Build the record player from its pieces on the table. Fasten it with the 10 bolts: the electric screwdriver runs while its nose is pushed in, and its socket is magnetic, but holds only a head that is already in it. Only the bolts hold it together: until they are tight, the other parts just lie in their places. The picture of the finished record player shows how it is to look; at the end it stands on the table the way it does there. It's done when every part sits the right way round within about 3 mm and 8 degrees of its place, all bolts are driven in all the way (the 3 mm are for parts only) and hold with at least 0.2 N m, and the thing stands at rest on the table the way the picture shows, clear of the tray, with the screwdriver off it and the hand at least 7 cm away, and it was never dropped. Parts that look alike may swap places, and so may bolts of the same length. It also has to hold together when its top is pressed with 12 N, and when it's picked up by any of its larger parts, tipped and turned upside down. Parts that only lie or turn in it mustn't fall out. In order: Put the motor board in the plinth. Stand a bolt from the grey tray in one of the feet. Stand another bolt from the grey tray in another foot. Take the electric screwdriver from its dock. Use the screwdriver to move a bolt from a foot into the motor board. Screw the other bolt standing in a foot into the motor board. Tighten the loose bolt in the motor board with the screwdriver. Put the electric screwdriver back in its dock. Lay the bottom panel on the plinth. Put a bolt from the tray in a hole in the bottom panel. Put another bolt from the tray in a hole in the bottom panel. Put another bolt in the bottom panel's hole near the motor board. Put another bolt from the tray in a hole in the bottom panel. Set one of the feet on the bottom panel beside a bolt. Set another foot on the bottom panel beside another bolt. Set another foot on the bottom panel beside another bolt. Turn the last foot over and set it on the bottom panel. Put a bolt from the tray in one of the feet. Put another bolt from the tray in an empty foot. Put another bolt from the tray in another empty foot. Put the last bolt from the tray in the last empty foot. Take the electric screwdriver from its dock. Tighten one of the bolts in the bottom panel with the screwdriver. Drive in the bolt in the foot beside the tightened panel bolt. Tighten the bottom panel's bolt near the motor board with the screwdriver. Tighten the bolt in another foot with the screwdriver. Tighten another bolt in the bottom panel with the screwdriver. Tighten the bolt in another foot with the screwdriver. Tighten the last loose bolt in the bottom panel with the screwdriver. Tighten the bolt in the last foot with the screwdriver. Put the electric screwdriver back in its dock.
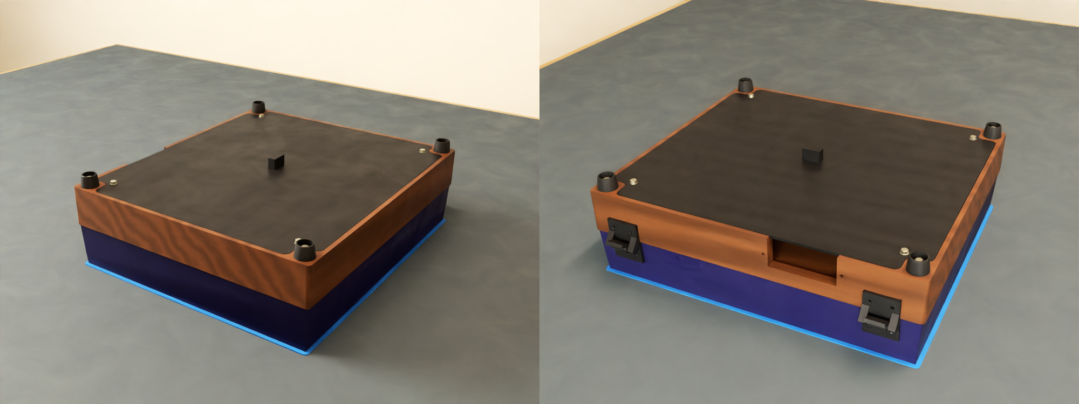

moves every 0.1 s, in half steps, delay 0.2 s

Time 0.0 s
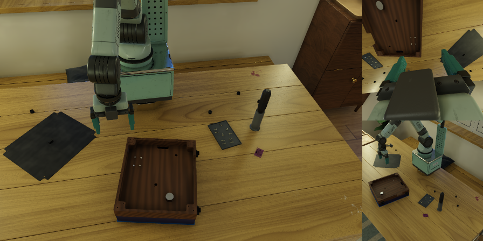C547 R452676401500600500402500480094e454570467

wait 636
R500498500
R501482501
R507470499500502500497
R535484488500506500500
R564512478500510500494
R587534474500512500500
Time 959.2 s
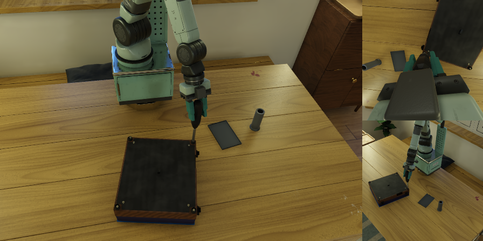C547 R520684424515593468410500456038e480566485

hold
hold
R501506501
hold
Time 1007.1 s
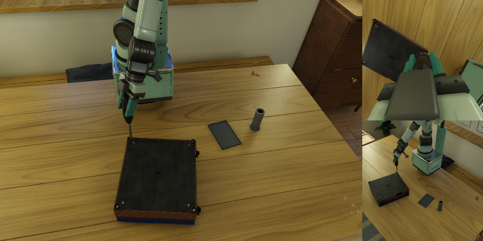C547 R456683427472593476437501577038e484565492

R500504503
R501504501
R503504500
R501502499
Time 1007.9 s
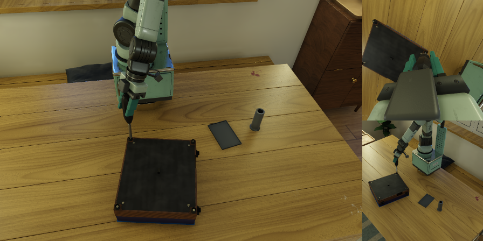C547 R456682427471592476436500577038e485565493

R497502497
R496502498
hold
R494504500
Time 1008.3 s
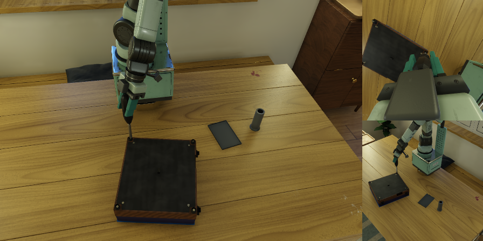C547 R455682427472593476436500577038e485565492

R496504501
R497502503
R498502504
R498504504
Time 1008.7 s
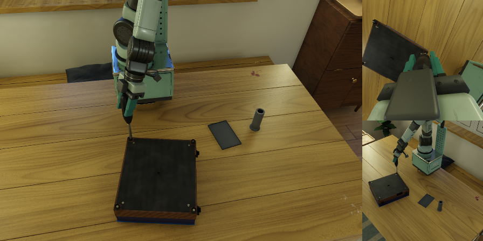C547 R455682427472593475437501577038e484565492

R501504504
R501502504
R501502504
R501504504
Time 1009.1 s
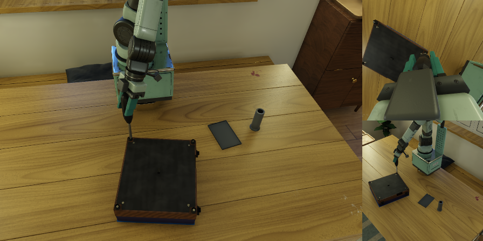C547 R455682427471592474436502577038e485565493

R503504503
R504504502
R503502503
R500502503
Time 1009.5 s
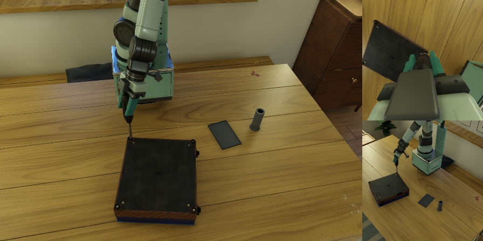C547 R456682427471592474436501577038e486565493

hold
R500504503
hold
hold
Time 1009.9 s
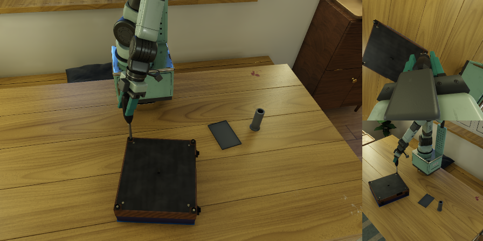C547 R456682427471592474436501577038e486565493

R501502501
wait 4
R501504501
R503504500
R501502499
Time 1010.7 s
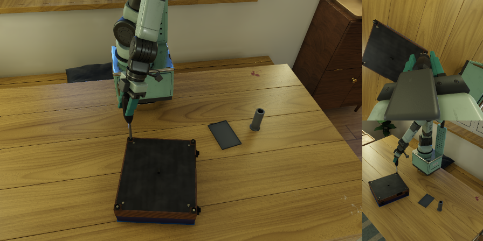C547 R456682427470592475436501577038e486566493

R500502500
hold
hold
hold
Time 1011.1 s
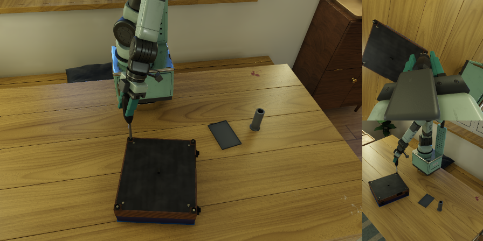C547 R456682427470592475436500577038e486566493

hold
R503504500
R503502497
R500502497
hold
R499504501
hold
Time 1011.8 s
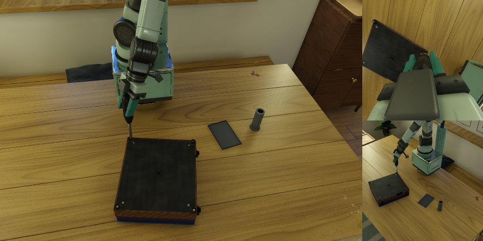C547 R456682427470592476437500577038e486566492

R501502501
hold
R500502500
R500502497
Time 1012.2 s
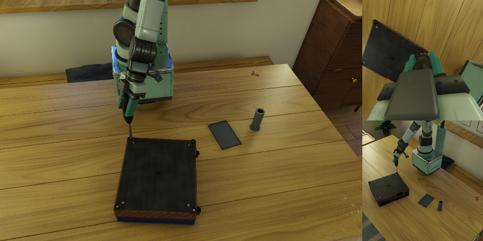C547 R456682427470592475437500577038e486566492

R499502496
R499504496
R497502497
R497502497
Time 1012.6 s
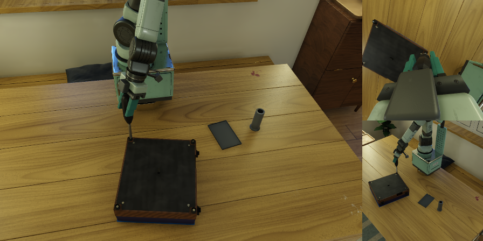C547 R456682427471592476437500577038e486566492

R500502497
hold
R501502499
hold
